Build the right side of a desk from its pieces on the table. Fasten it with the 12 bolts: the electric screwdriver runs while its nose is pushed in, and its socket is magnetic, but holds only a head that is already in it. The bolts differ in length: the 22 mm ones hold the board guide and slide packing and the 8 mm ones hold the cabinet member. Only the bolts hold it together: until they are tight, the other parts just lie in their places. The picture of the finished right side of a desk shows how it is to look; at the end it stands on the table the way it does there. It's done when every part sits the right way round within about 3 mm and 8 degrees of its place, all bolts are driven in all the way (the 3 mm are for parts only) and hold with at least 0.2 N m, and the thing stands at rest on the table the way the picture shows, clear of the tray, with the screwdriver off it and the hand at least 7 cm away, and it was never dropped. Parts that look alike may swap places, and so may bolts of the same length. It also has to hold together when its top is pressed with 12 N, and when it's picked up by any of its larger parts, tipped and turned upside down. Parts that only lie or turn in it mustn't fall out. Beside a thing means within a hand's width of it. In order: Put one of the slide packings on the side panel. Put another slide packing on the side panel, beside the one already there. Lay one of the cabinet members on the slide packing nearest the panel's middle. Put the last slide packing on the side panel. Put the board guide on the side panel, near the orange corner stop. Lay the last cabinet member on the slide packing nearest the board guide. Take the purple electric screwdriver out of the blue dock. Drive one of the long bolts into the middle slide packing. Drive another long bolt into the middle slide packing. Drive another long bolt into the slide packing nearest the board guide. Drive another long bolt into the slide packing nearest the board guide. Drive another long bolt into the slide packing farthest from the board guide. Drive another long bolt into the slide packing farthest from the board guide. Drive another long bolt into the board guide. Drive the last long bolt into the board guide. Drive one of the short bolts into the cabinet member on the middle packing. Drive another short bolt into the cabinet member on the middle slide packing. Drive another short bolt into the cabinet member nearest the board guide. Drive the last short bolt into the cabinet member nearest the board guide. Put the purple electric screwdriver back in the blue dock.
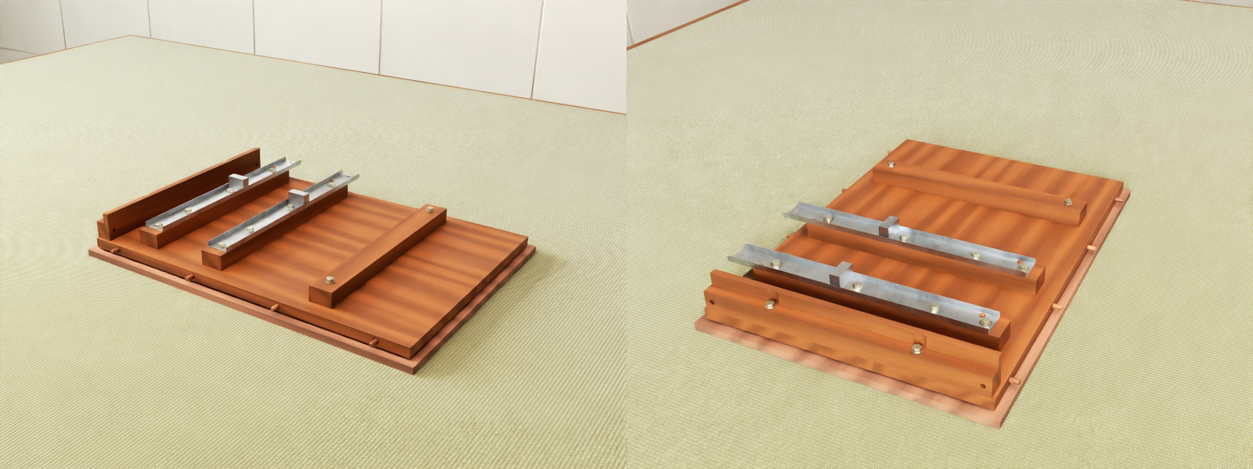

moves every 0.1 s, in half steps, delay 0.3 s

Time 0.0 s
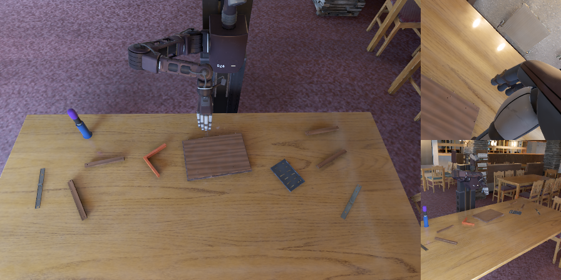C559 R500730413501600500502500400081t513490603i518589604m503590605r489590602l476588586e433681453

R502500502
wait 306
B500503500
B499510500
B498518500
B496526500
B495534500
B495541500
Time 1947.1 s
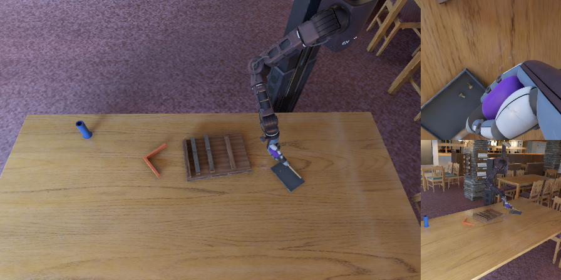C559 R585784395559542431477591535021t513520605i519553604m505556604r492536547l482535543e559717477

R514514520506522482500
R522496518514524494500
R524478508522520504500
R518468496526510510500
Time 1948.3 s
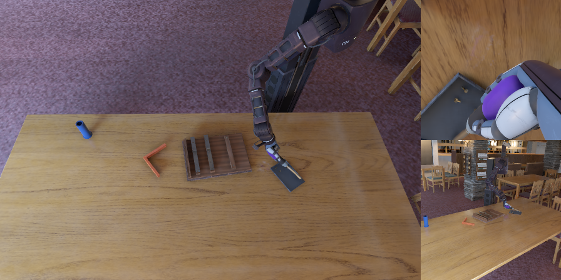C559 R584787394564542435499584554021t513520605i520553604m505556604r492536547l482535543e560718470

R522478510522520504500
R516472496526510508500
R508470482526498510500
R498484474522490502500
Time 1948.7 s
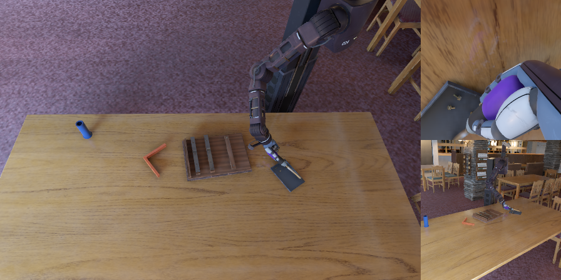C559 R586788398559539429515581557021t513520605i520552604m505556604r492536547l482535543e561719474

R490502474514486492500
R488520484504490480500m500491497
R494528498500500474500
R504528512500512474500e520516492
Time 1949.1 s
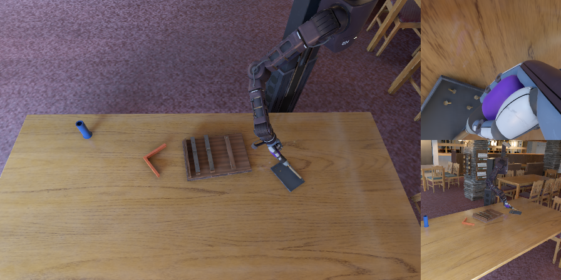C559 R586785395559551437512571569021t513520605i520552604m505556604r492536547l482535543e559716465

R516516520506522482500
R522498520514524494500
R524480510522520504500e476482514
R518470496526510510500
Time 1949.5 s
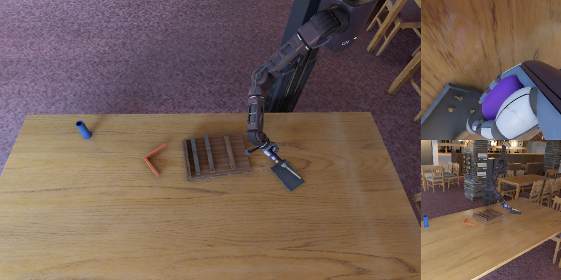C559 R584789396565541436525568569021t513520605i520552604m505556604r492536547l482535543e563718464

R510472482526498508500
R502480478520492506500e493476448
hold
hold
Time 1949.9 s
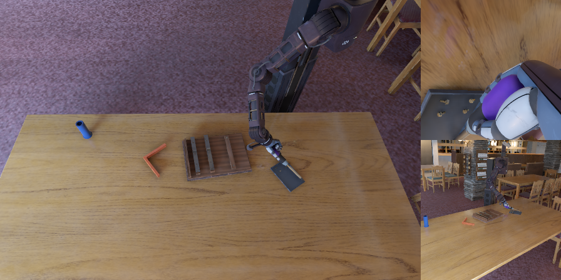C559 R587786398557551435532559574021t513520605i520552604m505556604r492536547l482535543e559714464

hold
hold
hold
Rt501517496
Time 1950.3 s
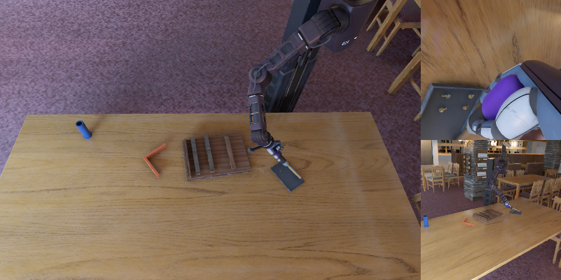C559 R586784396558555441529555579021t513520605i520552604m505556604r492536547l482535543e558712460

R504498496
R502496498
R498494500
R494490502e488484494
R490486502502500500500m500490496
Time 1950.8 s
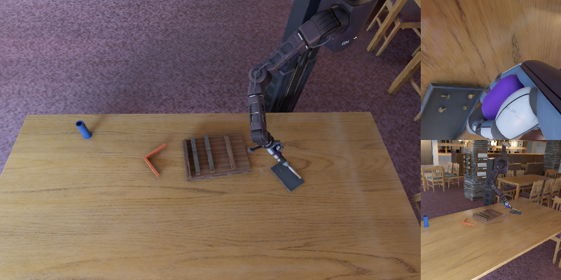C559 R586784396558555441529554579021t513520605i520552604m505556604r492536547l482535543e558712460

R488482506e482476496
R494480508
R498480510
R502484508
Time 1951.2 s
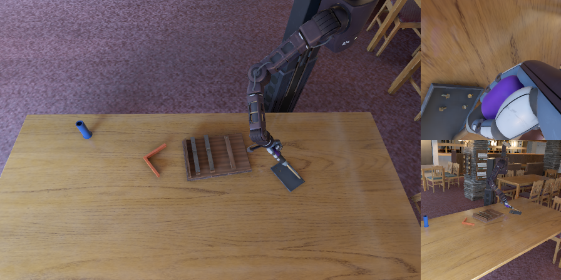C559 R585782396558556441529554579021t514521605i520553604m506556604r492536547l482535543e556709460

R502488506
hold
hold
hold
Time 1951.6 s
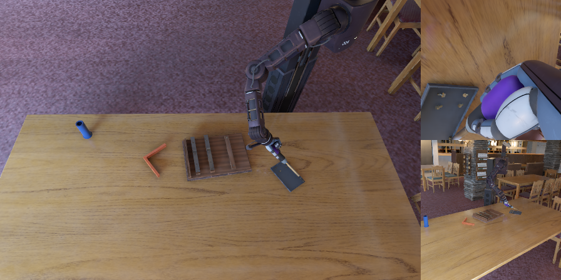C559 R584779398558556441528554579021t514521605i520553604m506556604r492536547l482535543e553706461

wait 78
R502500500
R502504500
R500508500500498500500
R502508500
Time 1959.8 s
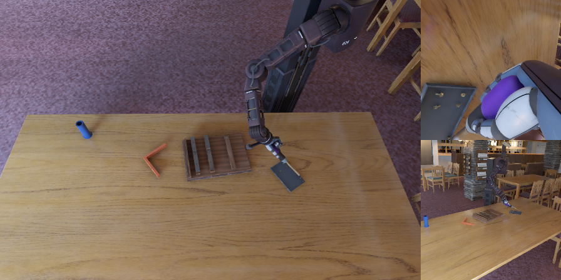C559 R584779398558556441529554579021t514521605i520553604m506556604r492536547l482535543e553706461

R502508500500498500500
R500508498500498500500
R502508498
R502508498500498500500
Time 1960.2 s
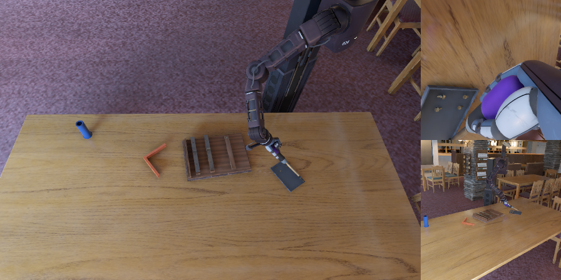C559 R584781397559556442528554580021t514521605i520553604m506556604r492536547l482535543e554708460

R504508498
R506506498
R508504498
R508500496
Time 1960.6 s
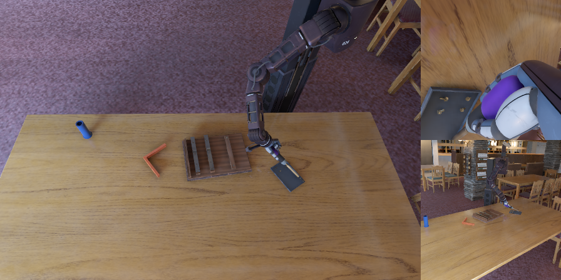C559 R584783397560556443527553580021t514521605i520553604m506556604r492536547l482535543e556709459

R506500496
R506500496
R506498496
R506498496
